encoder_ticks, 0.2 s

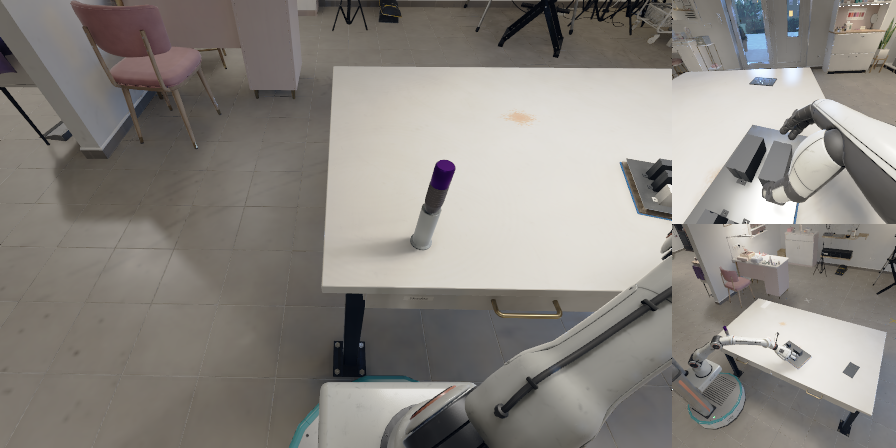R joints 60 46 55 -22 36 59, 526 -774 98, 56 -16 -81, -30 -95 -2, 100, tips 21 6 177, 34 127 178, 9 127 178, -14 57 93, -30 56 84. Torso joints 290. Base. Head 0 50. Camera 18 154 592, 64 0 -77, 0 -100 0
2732,2566,2678,1794,2459,2719,100,21,6,177,34,127,178,9,127,178,-14,57,93,-30,56,84,290,0,0,2048,2048,2618

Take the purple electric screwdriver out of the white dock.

2731,2564,2644,1796,2501,2691,101,21,6,177,34,127,178,9,127,178,-14,57,93,-30,56,84,290,0,0,2048,2049,2618
